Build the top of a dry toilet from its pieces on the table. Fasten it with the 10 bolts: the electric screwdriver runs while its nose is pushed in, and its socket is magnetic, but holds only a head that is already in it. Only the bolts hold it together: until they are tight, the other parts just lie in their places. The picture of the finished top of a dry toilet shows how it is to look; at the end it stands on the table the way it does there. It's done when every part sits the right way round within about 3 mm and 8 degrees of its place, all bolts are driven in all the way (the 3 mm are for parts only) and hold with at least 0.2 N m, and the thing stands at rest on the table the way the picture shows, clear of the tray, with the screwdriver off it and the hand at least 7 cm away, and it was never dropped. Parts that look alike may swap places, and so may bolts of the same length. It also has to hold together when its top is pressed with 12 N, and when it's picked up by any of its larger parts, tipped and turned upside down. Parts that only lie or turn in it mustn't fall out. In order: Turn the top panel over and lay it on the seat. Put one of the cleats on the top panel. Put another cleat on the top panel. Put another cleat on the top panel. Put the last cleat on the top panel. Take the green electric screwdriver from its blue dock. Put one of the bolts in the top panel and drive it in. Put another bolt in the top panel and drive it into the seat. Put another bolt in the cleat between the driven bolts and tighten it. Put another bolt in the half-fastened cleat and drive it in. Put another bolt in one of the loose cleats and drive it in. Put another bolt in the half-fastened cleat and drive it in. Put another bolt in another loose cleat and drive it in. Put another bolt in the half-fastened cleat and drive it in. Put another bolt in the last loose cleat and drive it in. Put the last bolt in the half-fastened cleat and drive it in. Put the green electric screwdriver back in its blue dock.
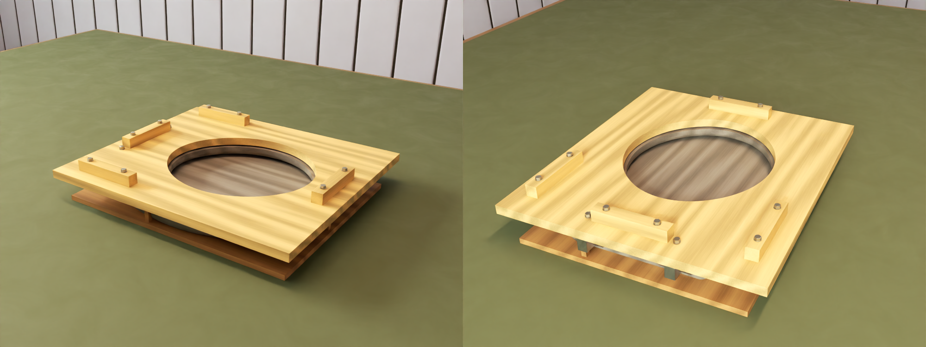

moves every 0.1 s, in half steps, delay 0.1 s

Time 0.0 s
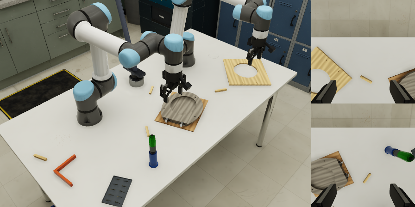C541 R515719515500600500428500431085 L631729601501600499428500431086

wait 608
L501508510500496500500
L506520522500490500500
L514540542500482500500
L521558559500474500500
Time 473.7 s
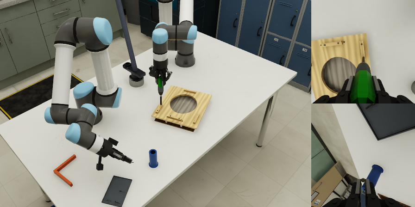C541 R464769469572569503447553566006 L501746582499600499415500553030

R536480535476472507500 L500506500
R533482536477472508500 L499506502
R532482538478472506500 L499508502
R531484539477472506500
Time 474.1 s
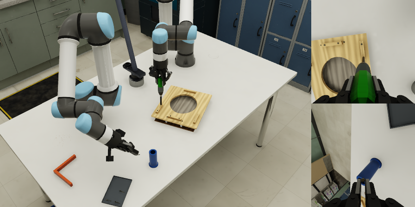C541 R471765477567574505432559543006 L501747582500600498415501553030

R531486539476472507500
R531490535476472507500 L501506498
R533494531476472507500
R534500534478474506500
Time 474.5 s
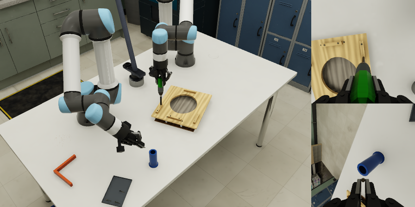C541 R478763485562578504422561516006 L501747582499600499415500553030

R536500538477472506500
R535502540476472507500
R535502537476474507500
R536504535476472507500 L500506500
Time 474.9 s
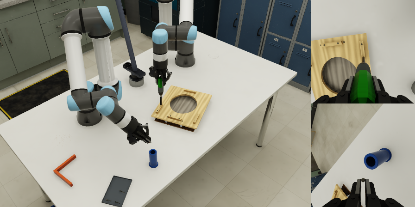C541 R485763492558581503419558492006 L501747582499600499415500553030

R534504534476472507500
R532504533477472506500 L500506500
R531504535477474506500
R531508535476472507500 L500508500
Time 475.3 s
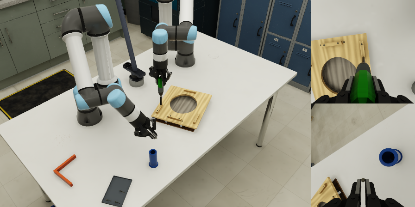C541 R493764501553585499421549462006 L501747582499600498415500553030

R534506534476472507500
R534506534477472506500
R536506535477474506500
R534506534476474507500
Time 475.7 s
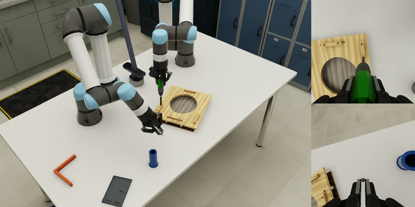C541 R500766508549587494430536439006 L501747582499600498415500553030

R533506536476472507500 L498506499
R532506538477472506500
R533506540477472506500
R534504539476474507500 L500506500
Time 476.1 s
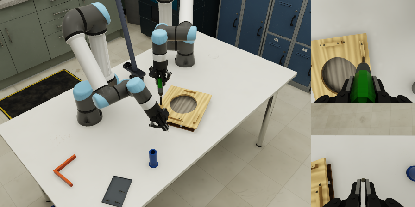C541 R507767516547587488443519420006 L501747582500600499415501553030

R536504535476474507500
R535506532478474506500
R529506527482480504500
R516502513490490501500
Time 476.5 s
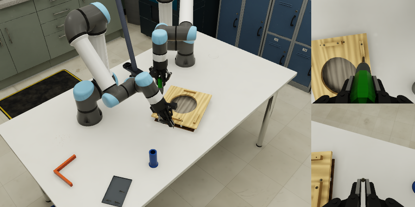C541 R514768523545587482458503409006 L501747582500600499415501553030

hold
hold
hold
hold
